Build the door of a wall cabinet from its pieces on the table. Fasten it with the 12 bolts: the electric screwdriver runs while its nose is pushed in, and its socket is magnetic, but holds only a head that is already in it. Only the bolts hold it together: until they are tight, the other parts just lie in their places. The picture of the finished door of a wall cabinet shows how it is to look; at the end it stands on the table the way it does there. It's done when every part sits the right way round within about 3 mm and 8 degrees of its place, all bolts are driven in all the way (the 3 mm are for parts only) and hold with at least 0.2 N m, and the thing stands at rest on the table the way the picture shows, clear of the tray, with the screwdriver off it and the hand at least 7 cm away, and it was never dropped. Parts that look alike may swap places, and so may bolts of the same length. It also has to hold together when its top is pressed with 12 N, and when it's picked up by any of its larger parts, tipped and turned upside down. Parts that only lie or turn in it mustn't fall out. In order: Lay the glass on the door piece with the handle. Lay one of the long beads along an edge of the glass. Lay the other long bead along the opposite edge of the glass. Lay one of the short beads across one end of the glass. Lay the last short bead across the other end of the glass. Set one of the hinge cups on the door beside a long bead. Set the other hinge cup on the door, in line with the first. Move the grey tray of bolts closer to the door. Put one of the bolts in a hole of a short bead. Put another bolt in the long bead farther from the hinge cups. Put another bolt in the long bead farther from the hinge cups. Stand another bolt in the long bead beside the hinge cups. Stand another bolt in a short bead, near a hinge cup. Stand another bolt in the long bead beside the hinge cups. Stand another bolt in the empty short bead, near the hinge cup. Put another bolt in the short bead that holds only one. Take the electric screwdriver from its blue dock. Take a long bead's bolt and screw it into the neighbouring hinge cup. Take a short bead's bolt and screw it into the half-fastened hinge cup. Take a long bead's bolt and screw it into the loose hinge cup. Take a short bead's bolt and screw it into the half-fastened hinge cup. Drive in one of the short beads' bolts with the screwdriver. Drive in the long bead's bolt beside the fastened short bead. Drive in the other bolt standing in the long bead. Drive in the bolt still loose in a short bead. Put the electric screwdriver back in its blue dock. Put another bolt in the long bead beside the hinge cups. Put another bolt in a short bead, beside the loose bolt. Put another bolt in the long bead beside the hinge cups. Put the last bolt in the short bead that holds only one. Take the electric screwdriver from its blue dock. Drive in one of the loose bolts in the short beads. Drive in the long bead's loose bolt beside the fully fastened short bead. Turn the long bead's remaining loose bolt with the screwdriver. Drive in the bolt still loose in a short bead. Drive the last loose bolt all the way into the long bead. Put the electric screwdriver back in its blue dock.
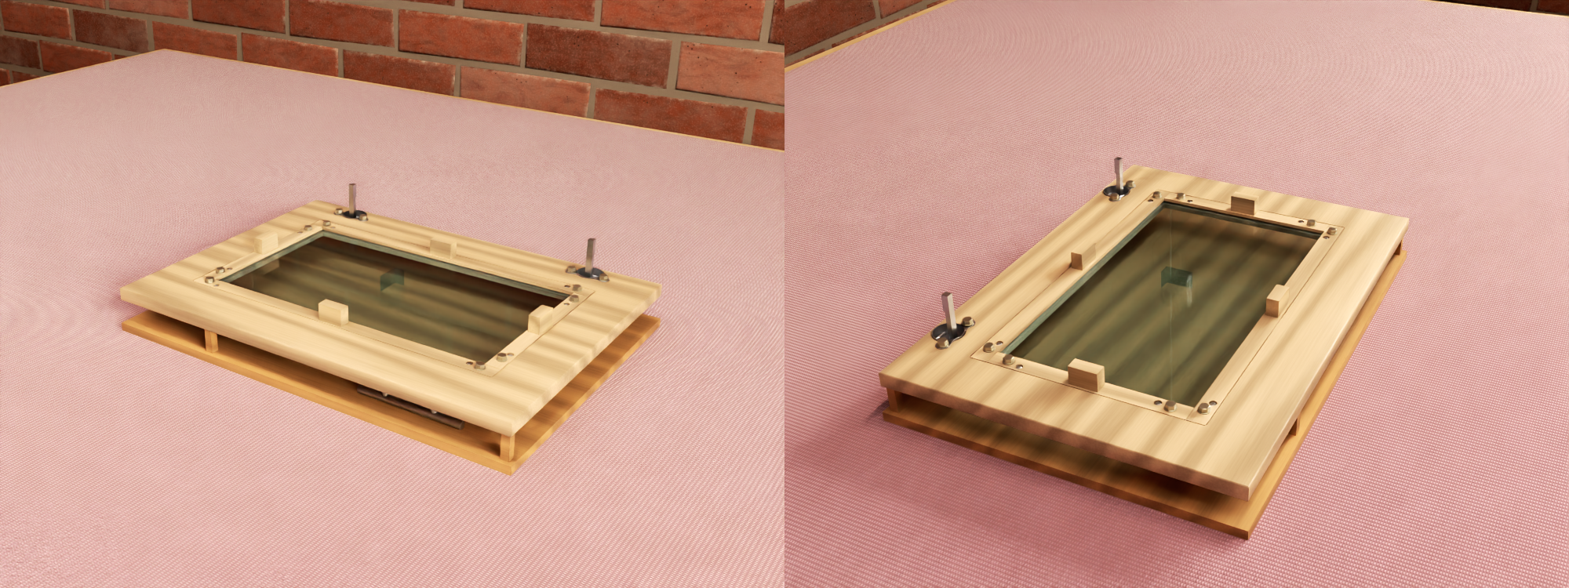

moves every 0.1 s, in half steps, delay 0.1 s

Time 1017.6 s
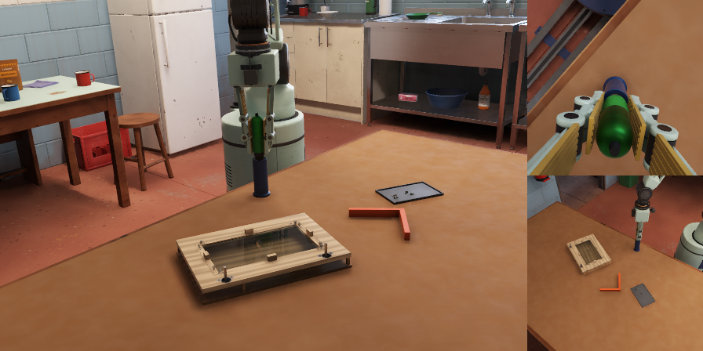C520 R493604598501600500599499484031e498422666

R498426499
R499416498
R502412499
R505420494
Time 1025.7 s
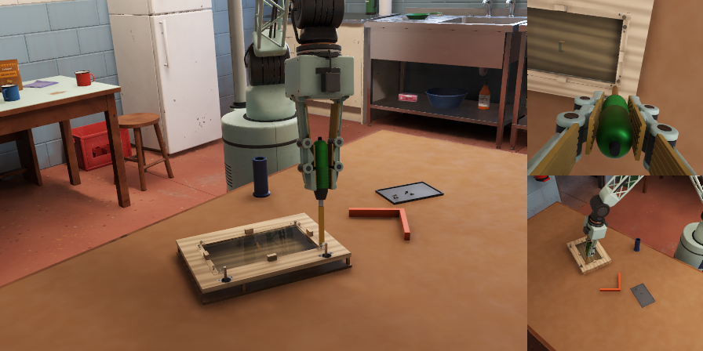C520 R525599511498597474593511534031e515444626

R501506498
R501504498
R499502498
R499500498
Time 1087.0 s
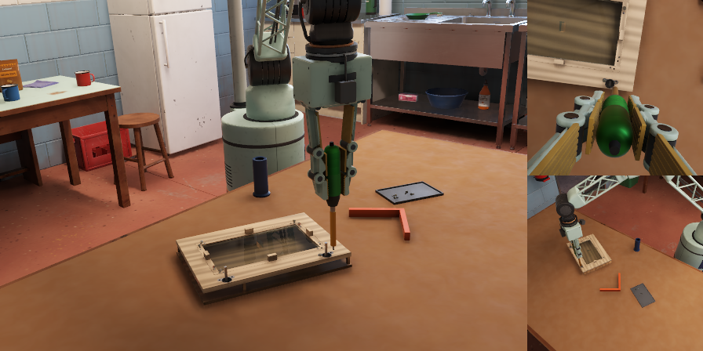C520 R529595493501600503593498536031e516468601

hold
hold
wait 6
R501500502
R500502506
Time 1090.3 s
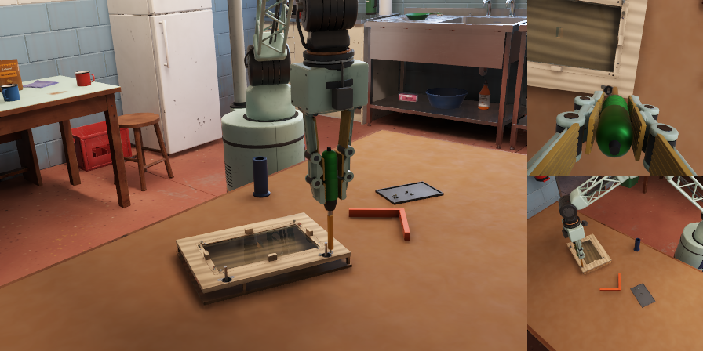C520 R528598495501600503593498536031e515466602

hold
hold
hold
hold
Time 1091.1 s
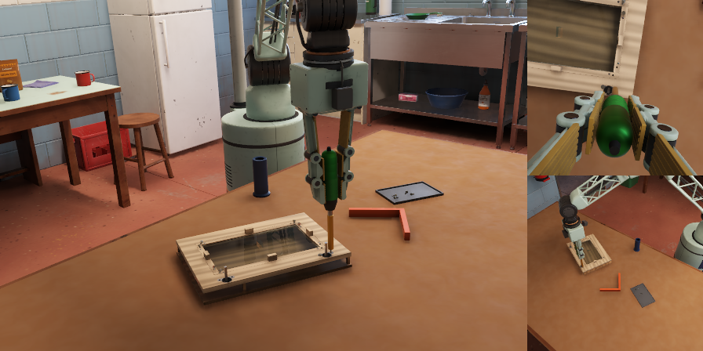C520 R528598496501600502593498536031e515466602

R501498502
R499498504
hold
R501498502
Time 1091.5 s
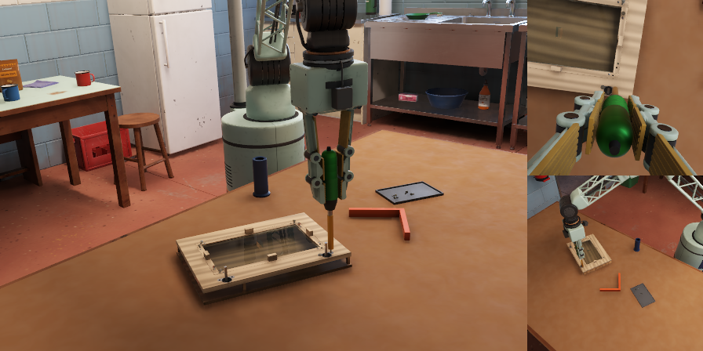C520 R528598496501600502593498536031e515466603

R504500499
hold
R501500498
R499498496
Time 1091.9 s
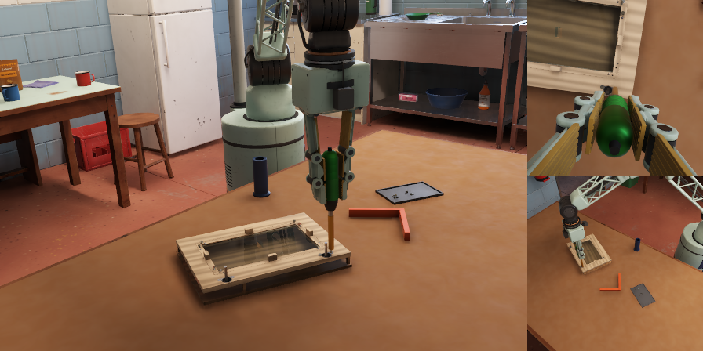C520 R528599496500600502593499536031e516466602

hold
R497498497
hold
R496498501
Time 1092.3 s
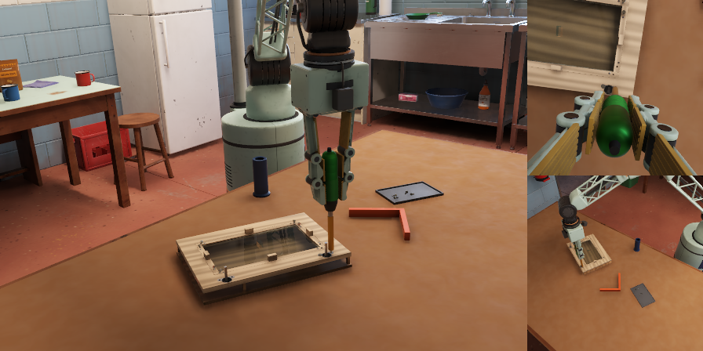C520 R528599495501600503593498536031e515467602

R497498503
R497498503
R501498502
R502498501
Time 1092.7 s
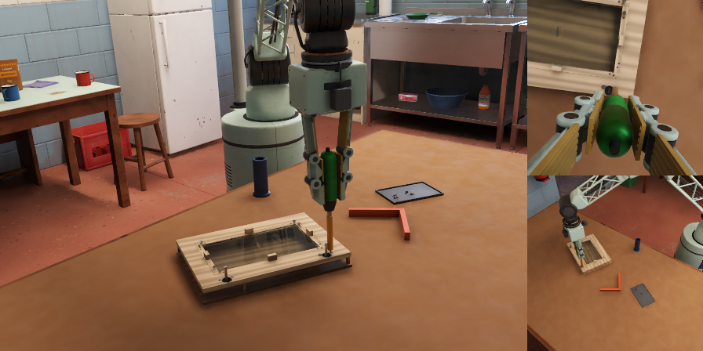C520 R528599495502600502593498536031e515466602

hold
R502498501
hold
hold
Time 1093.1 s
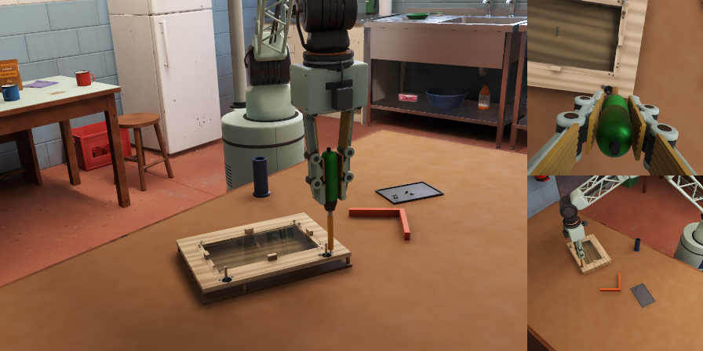C520 R528599496501600502593498536031e515466602

hold
hold
hold
hold
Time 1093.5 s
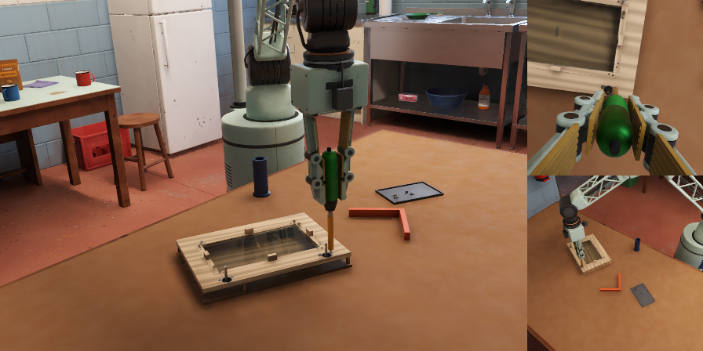C520 R528599496501600502593498536031e516466602

R500500500
R500502500
R498502499
R498502499
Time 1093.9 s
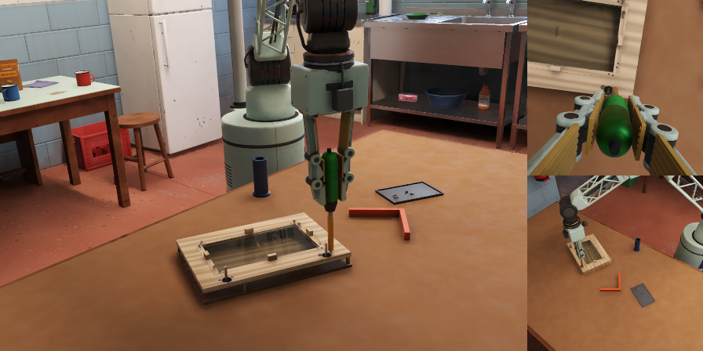C520 R528599495501600502593498536031e515467602

R500502500
R501506502
R501508502
hold
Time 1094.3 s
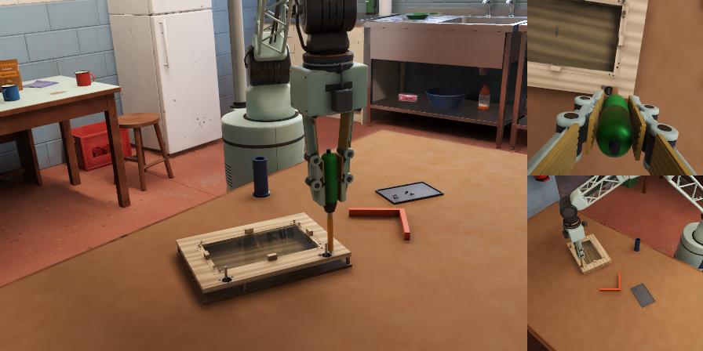C520 R528600496501600502593498536031e515467602

R500508500
hold
hold
R500506500
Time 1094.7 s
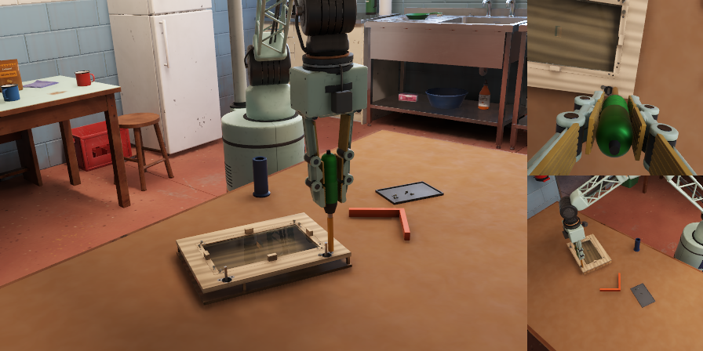C520 R528600495501600502593498536031e515467602

hold
R501508502
hold
hold
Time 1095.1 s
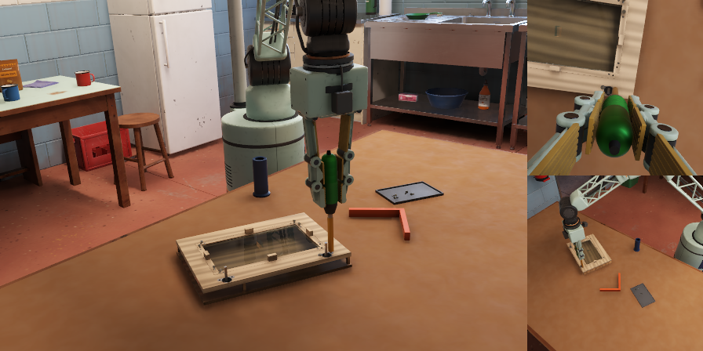C520 R528600496501600502593498536031e515467602

R502506499
R502508499
R500508500
hold
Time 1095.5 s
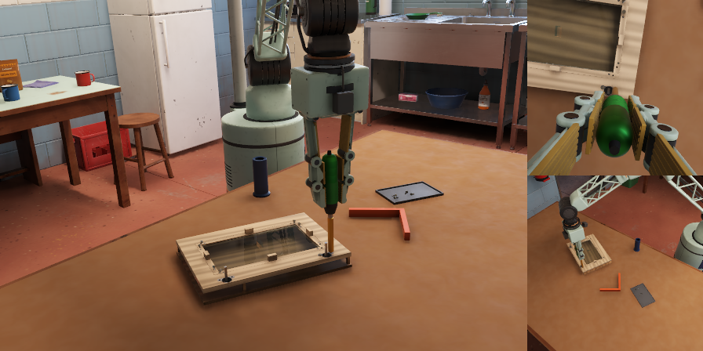C520 R528600495501600503593499536031e516467601

R499508502
hold
hold
R500508500
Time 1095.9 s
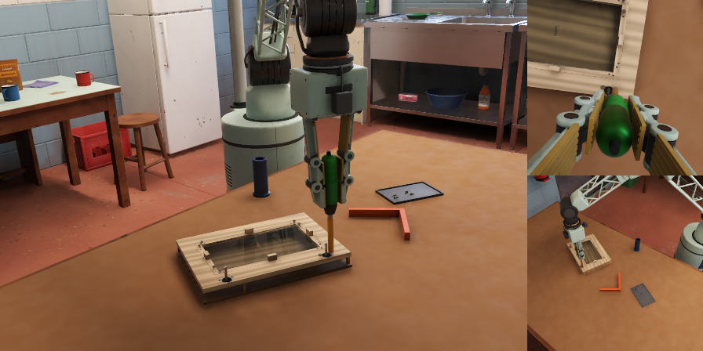C520 R528600496501600502593498536031e515467602

hold
hold
R499508502
hold
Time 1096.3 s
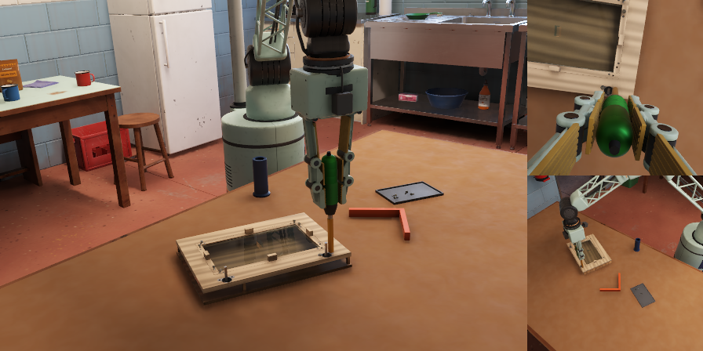C520 R528601495501600502593498536031e516467601

hold
hold
R500508500
hold
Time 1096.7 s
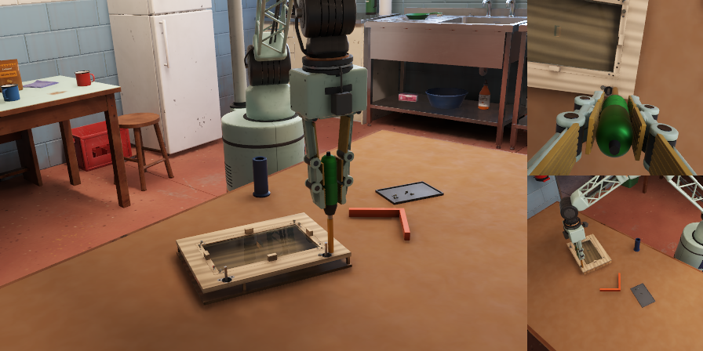C520 R528601496501600502593498536031e515467602

hold
R501508502
hold
hold
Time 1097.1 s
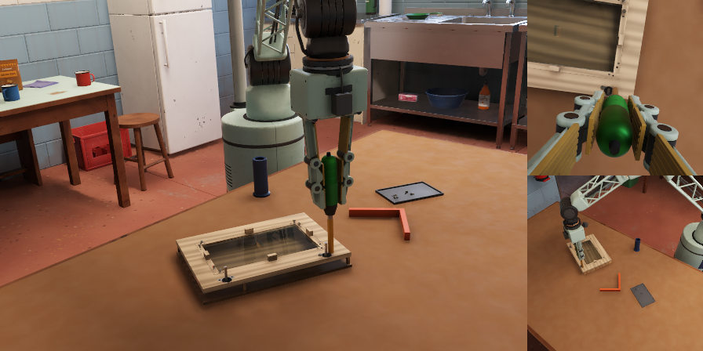C520 R528601496501600502593498536031e515467601

hold
hold
hold
hold
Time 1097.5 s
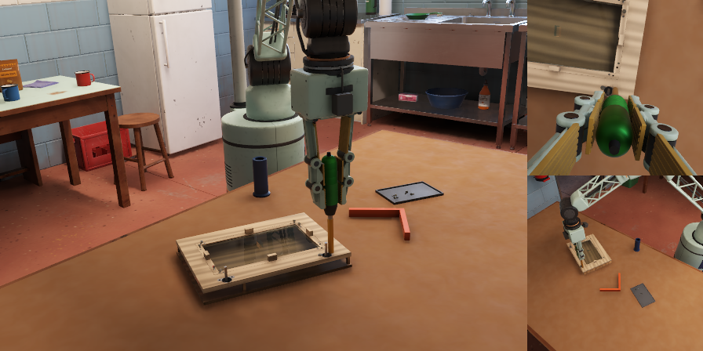C520 R528601496501600502593498536031e516467602

R501500502
R501492502
R501492502
R499494502
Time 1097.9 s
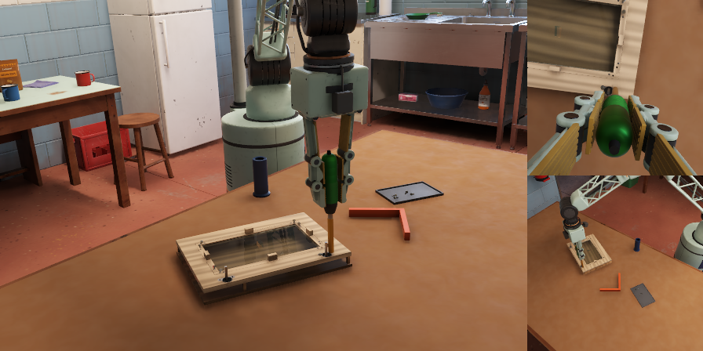C520 R528600496501600503593498536031e516467602

R500492500
R500490500
hold
R502496499
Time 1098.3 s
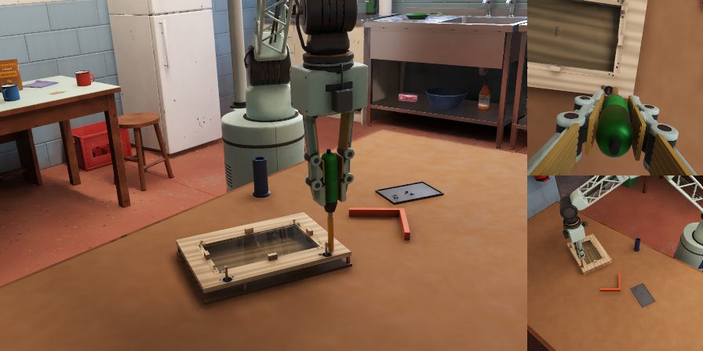C520 R528599496501600503593498536031e516466602

R499498498
hold
R500498500
R502498501
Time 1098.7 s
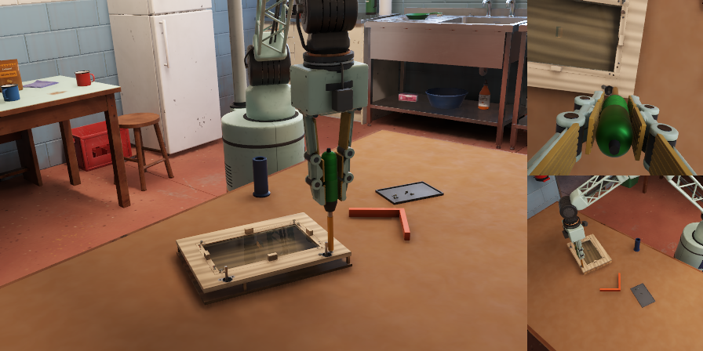C520 R528599496501600503593498536031e516467602

hold
hold
hold
R500498500
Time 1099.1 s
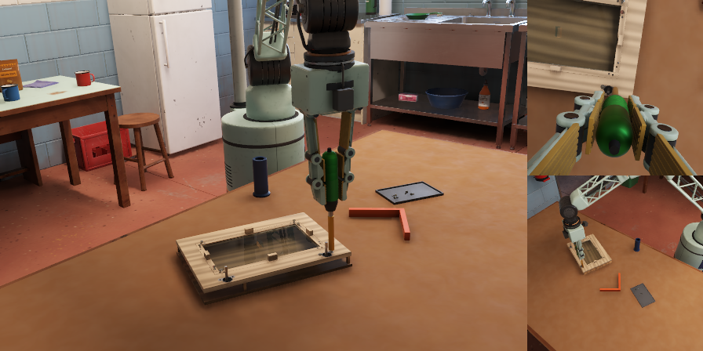C520 R528599496501600503593498536031e516466602

hold
hold
hold
hold
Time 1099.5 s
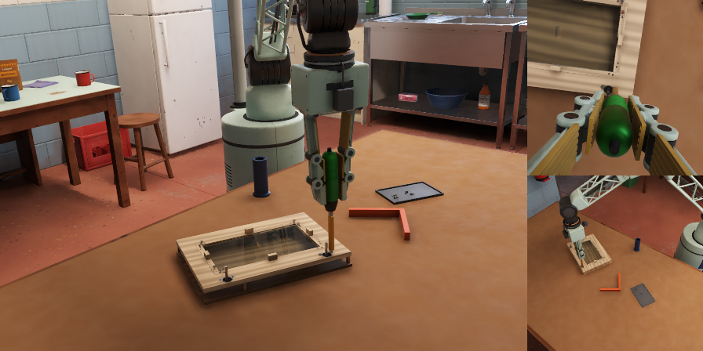C520 R528599496501600503593498536031e516466602

hold
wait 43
R500496500
R500492500
R500484500
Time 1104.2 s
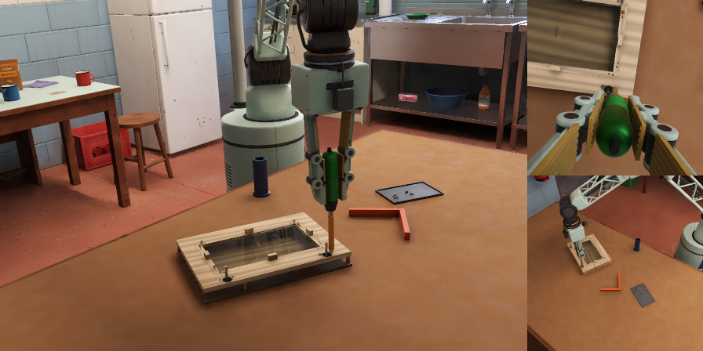C520 R528598496501600503593498536031e516466602

R500472500
R491466498498500501500
R478466496497500503500
R455478490495500506500
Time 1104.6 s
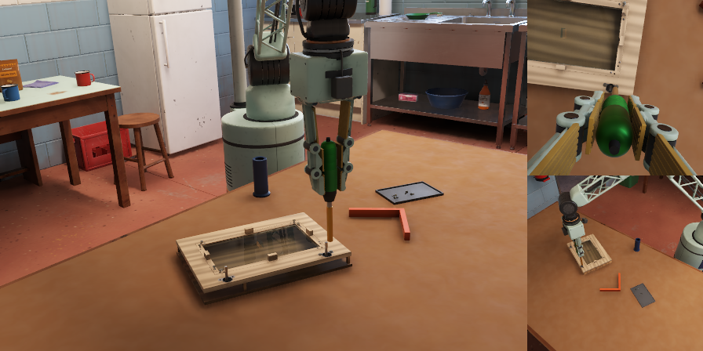C520 R526592495500600501593500536031e515464605

R429492485494500508500
R409504481491500511500
R402508479487500512500
R405506480487500512500
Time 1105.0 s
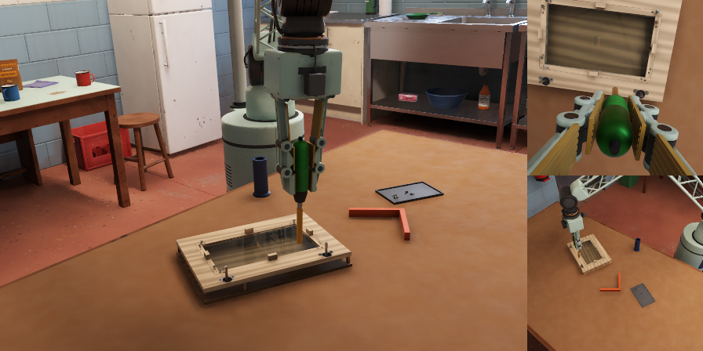C520 R511592492495600496593506536031e510463605

R404508484487500514500
R408510483487500514500
R415510481487500514500
R430508483489500512500
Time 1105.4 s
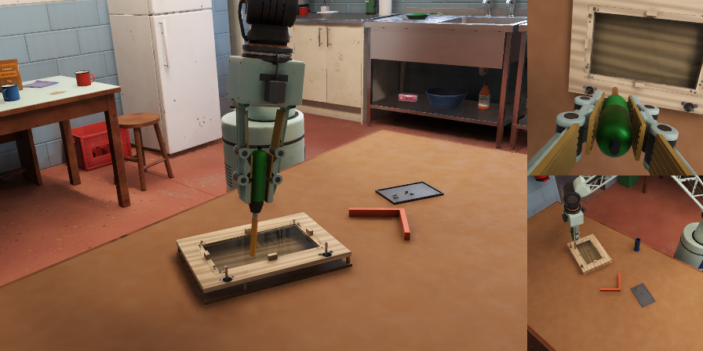C520 R491595488487598488592516535031e503461606

R452508487492500509500
R472506491
R493504496499500504500
hold
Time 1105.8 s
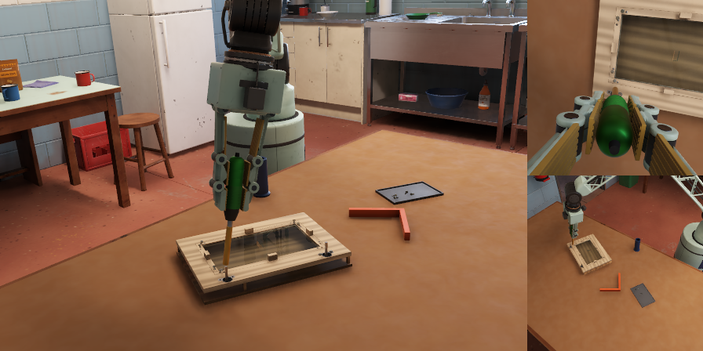C520 R482597486483597484591522534031e499461606

hold
R500498500
hold
hold
